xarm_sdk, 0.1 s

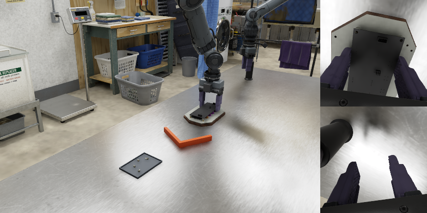R 467 -232 87, 0 0 -100, -86 51 0, 46. L 281 258 34, 1 -1 -100, -95 -31 0, 66. Base. Camera -501 1130 513, 73 -56 -39, -61 -80 0
right.set_servo_cartesian([467.2, -232.4, 87.1, 179.9, 0.0, -120.5])
right.set_gripper_position(418)
left.set_servo_cartesian([280.8, 258.4, 34.1, -179.8, -0.5, -72.0])
left.set_gripper_position(594)
base.move(0.0, 0.0, 0.0)

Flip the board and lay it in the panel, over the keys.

right.set_servo_cartesian([467.1, -232.5, 87.0, 179.9, 0.0, -120.5])
left.set_servo_cartesian([280.7, 258.3, 33.2, -179.8, -0.5, -72.0])
left.set_gripper_position(729)
